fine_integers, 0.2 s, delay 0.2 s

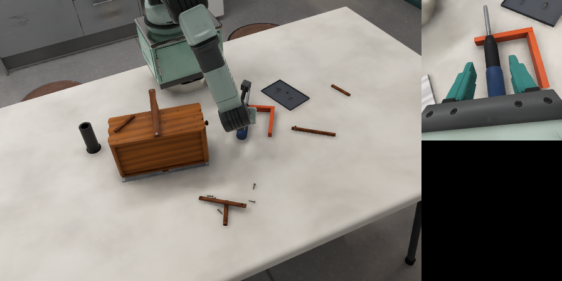R 356 75 63, -65 41 -64, 54 84 0, 56. Camera 1240 -337 920, -67 22 -70, 39 92 -8
35614,7475,6313,-6402,-21930,-2993,5575

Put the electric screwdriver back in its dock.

35534,7426,3693,-6401,-21932,-2991,5575
